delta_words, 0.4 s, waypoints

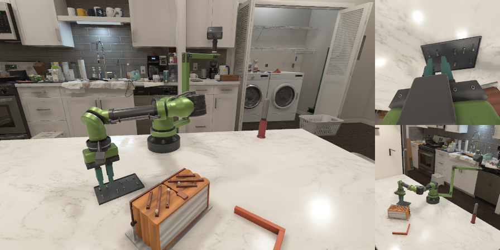R -272 378 511, 1 100 -1, 80 0 60, 20. Camera 417, 0 33 94, 100 0 0

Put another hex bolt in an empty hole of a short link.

R down 13 tipaway 1
